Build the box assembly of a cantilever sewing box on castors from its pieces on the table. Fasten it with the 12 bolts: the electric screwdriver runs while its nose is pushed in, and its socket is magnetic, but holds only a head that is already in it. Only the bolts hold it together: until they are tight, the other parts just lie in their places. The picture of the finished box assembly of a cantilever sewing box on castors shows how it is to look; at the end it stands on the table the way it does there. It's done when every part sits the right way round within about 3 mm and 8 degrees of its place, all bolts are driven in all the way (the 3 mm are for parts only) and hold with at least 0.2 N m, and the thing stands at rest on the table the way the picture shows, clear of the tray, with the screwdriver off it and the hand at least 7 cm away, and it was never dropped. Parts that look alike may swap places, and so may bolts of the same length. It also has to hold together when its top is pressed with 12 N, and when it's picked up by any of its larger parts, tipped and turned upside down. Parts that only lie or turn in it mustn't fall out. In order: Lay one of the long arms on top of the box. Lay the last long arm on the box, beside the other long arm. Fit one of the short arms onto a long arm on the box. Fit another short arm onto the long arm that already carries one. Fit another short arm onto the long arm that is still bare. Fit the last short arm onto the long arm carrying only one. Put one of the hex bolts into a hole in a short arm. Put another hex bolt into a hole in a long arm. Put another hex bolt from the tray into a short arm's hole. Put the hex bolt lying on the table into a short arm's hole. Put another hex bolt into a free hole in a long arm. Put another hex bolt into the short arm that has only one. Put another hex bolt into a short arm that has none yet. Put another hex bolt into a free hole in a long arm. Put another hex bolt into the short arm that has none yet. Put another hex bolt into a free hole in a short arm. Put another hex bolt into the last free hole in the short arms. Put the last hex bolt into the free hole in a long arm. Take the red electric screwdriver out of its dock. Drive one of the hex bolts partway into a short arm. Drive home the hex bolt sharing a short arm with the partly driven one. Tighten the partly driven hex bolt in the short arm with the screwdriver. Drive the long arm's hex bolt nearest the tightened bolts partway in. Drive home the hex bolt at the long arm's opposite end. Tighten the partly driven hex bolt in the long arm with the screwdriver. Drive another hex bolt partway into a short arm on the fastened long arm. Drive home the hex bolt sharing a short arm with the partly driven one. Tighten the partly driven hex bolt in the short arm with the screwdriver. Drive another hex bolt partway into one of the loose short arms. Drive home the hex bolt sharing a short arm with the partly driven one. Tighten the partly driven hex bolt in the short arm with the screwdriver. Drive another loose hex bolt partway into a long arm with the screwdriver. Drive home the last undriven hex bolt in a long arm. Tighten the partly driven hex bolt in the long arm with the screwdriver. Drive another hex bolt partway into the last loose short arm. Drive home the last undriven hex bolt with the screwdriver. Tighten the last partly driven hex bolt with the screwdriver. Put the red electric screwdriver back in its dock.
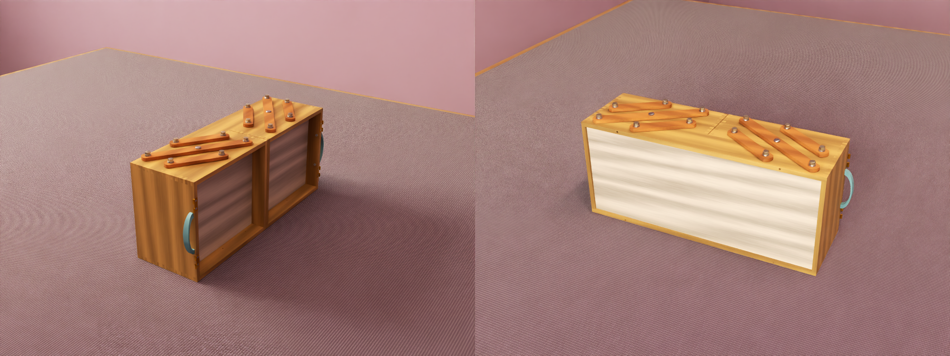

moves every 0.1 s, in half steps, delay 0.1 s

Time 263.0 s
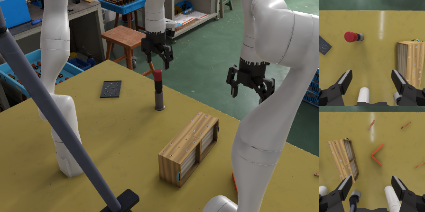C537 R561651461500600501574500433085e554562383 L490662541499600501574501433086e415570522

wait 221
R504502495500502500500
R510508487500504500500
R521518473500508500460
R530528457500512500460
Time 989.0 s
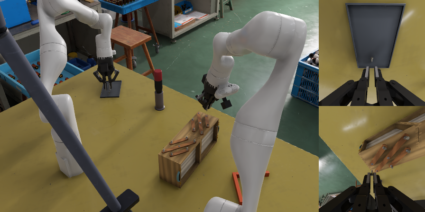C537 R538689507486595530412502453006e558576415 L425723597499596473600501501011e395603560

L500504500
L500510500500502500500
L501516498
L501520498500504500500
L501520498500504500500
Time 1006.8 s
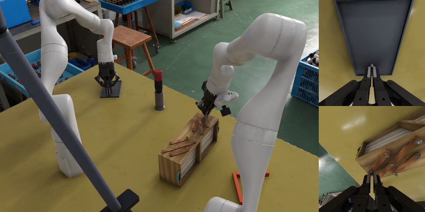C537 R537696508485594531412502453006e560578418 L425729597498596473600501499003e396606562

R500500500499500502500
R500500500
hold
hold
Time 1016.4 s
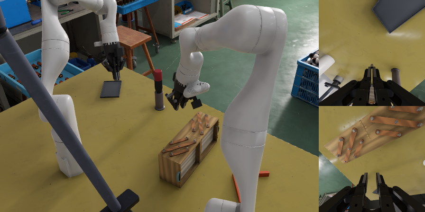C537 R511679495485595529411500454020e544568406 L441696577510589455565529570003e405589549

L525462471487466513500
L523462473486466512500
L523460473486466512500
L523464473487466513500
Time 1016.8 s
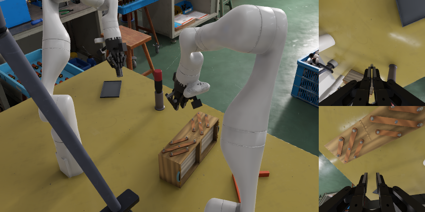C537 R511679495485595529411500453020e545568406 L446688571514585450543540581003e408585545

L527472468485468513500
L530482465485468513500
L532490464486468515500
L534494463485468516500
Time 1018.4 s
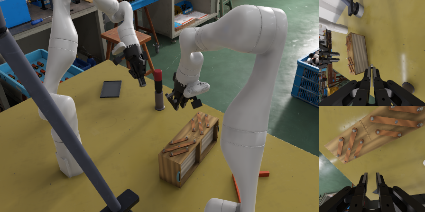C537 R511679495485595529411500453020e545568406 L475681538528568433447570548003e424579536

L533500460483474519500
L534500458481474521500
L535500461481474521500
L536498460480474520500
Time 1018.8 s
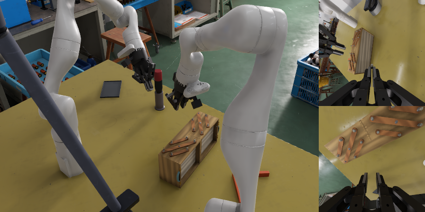C537 R511679495485595529411500453020e545568406 L483681530532564430429565527003e428579534

L534500458480474520500
L533500460480476523500
L534498458480476523500
L535496461480476523500
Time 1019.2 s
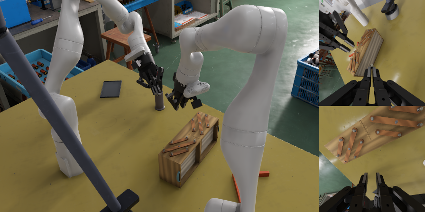C537 R511679495485595529411500454020e545568406 L490681522535559427417555504003e432579533

L533496460479478521500
L533498460479478521500
L534502458480478523500
L536500460480478523500
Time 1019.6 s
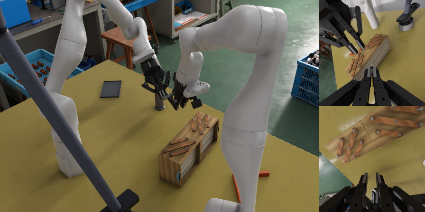C537 R511679495485595529411500454020e545568406 L498681513538553424410540482003e437579531

L533502460477478523500
L532510464477480523500
L530518467477480523500
L525524474480482523500
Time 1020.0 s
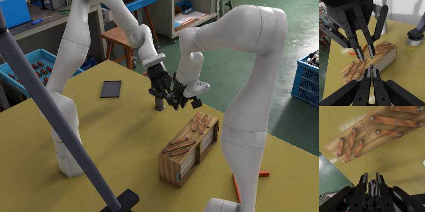C537 R511679495485595529411500453020e545568406 L505682505541548422409520464003e442581530

L520528477481484521500
L513524483485488516500
L508518489490490510500
L505508494
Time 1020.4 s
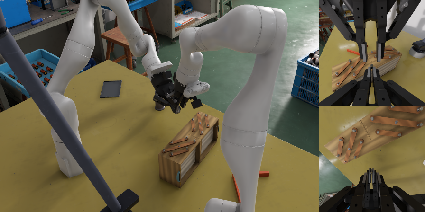C537 R511679495485595529411500453020e545568406 L509688501543544421412502453003e448585533

L501504498499498502500
hold
hold
hold
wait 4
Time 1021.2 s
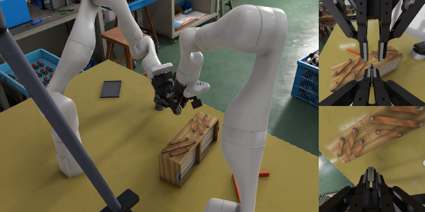C537 R511679495485595529411500454020e545568406 L509688501544543421412501452003e449586534

hold
R500502500
R500506503500500500493
R500512503
R501514506
R498516506
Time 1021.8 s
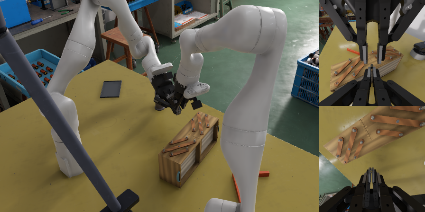C537 R511680496485595529411500454013e545568407 L509688501544544421412501452003e448586534

R498516506
R498512503
R499506502
hold
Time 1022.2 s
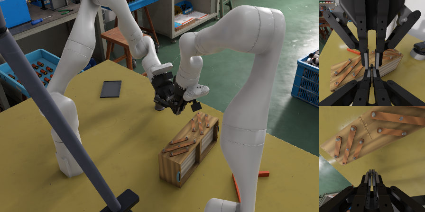C537 R511683497485595529411500453013e545569409 L509688501544544421412501452003e448586534

R500502500
R500502500
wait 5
R500502500500500500496
hold
hold
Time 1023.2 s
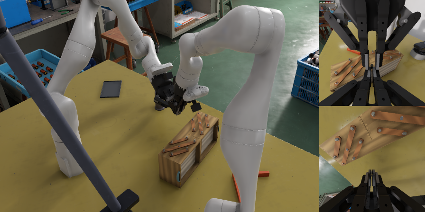C537 R510683497485595529411500453013e545569409 L509689501544544421413501452003e449586534

hold
L501498498500500500494
hold
hold
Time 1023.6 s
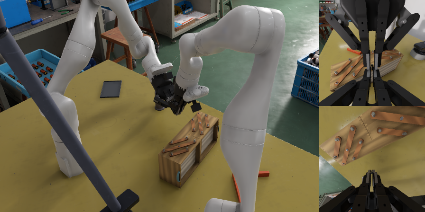C537 R511683497485595529411500454008e545569409 L509689501544544421413500451005e449586534

R500500500 L500500500
R500500500500500500503
R500500500500500500503
R500500500500500500503
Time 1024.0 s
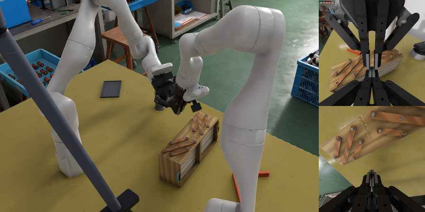C537 R511683497485595529411500454008e545569409 L509688501544544421412501452000e449586534

R500500500500500500494
hold
hold
hold
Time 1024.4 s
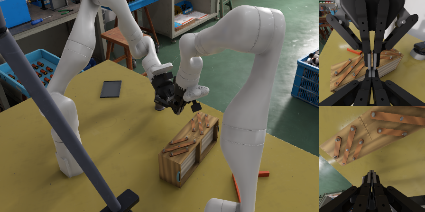C537 R511683497485595529411500454003e545569409 L509688501544544421413501452000e449586534

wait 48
L496498505504502498500
L489498512506502495530
L479494524512504491500
L469494531516508489500
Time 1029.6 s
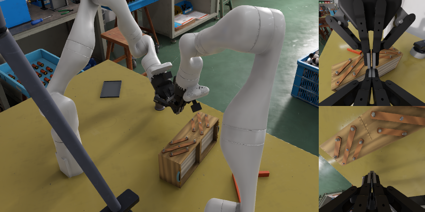C537 R511683497485595529411500454003e545569409 L508688502544545422412503452000e447585533

L460490542522512484500
L451490551527514481500
L450486552527514481500
L451484551527514481500
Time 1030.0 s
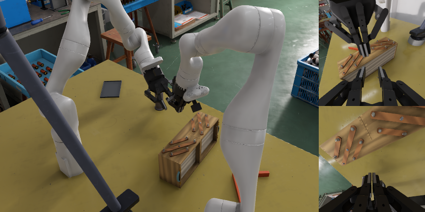C537 R511683497485595529411500454003e545569409 L500686510544551426410520461030e441581532

L451486551526514482500
L448488551527516481500
L448490551527518481500
L448490551529518482500
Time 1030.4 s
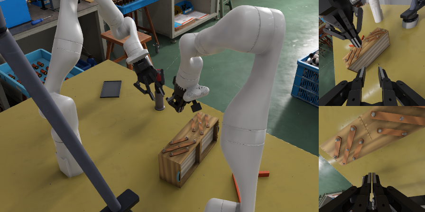C537 R511683497485595529411500454003e545569409 L489683521544559433411539476030e432576529

L450490552528518483500
L453492552527520485500
L452498554527520488500
L448502551527522488500
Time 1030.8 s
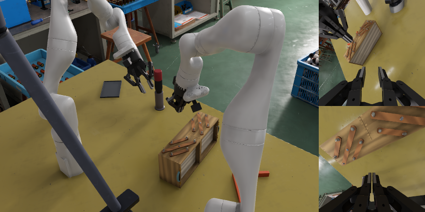C537 R511683497485595529411500454003e545569409 L479681531544567440415553497030e424573526

L446502554528522486500
L446502554528522486500
L449502554527522488500
L451504551526522489500
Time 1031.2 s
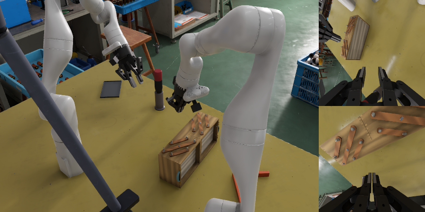C537 R511683497485595529411500454003e545569409 L467681542542574447422559521030e419572526

L450502552527522491500
L449500557527522491500
L450500555527524491500
L451504551526524492500
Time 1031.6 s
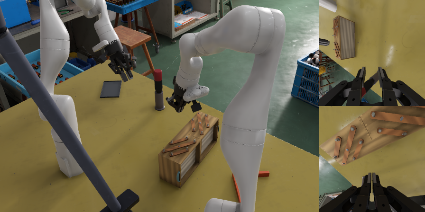C537 R511683497485595529411500454003e545569409 L457682553540580456432558545030e414571526

L454512548526524492500
L454520548526526492500
L455534546526526495500
L456544544526526495500
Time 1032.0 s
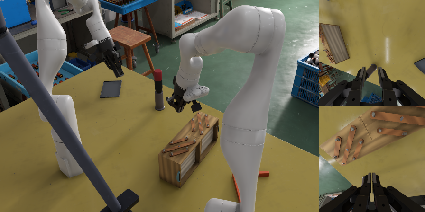C537 R511683497485595529411500454003e545569409 L446684564538586465446551567030e409572527

L460548540525526497500
L460548540525526497500
L462548539525526497500
L461552538526526499500
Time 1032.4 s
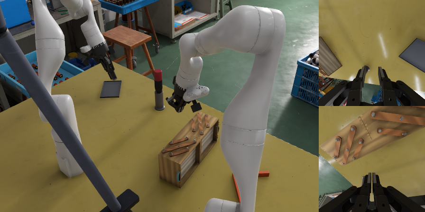C537 R511683497485595529411500454003e545569409 L437694572535590474462539584030e405574530

L462550539526528499500
L462550539526528499500
L461550541526528502500
L465550539524526501500
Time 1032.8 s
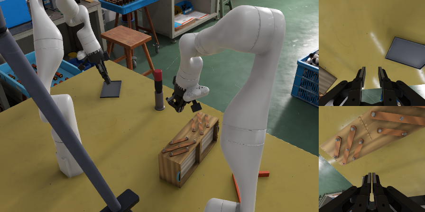C537 R511683497485595529411500454003e545569409 L429705581531594484481523596030e400577535

L469548537522526501500
L469550531520522503500
L479546524516518502500
L485542516512510501500
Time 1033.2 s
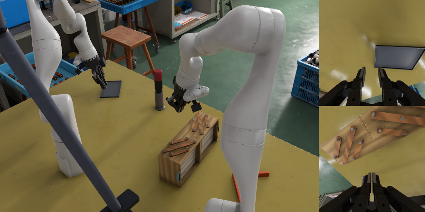C537 R511683497485595529411500454003e545569409 L422715589528596493500507600030e395582540

L493532510507506500500
L494524501
hold
L501504498
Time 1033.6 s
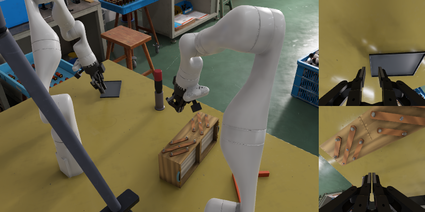C537 R511683497485595529411500454003e545569409 L419723591527596497505502600030e392585543

hold
hold
hold
hold
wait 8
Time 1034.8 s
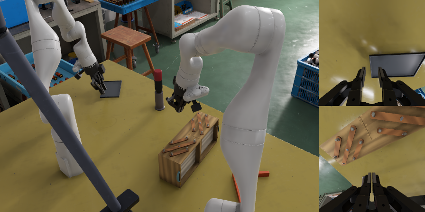C537 R511683497485595529411500454003e545569409 L420723591527596497505502600030e392585543

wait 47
L500500500500498500500
L500500500500496500500
L499500502500494500500
L499498502500494500500
L499498502500494500500
